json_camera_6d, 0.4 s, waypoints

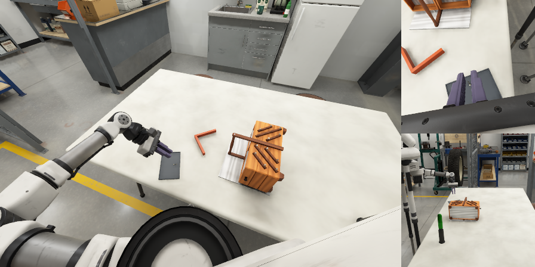R -137 85 649, 66 54 51, -11 75 -65, 12. Base. Head -16 49. Camera 668, 0 -65 -76
{"arm": {"position": [-0.137, 0.085, 0.649], "rotation": [0.741, -0.374, -0.557, -0.111, 0.750, -0.652], "gripper": 0.012}, "base": [0.000, 0.000, 0.000], "head": [-0.277, 0.857]}

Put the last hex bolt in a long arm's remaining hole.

{"arm": {"position": [-0.175, 0.136, 0.706], "rotation": [0.592, -0.643, -0.486, 0.273, 0.727, -0.630], "gripper": 0.012}, "base": [0.000, 0.000, 0.000], "head": [-0.276, 0.857]}
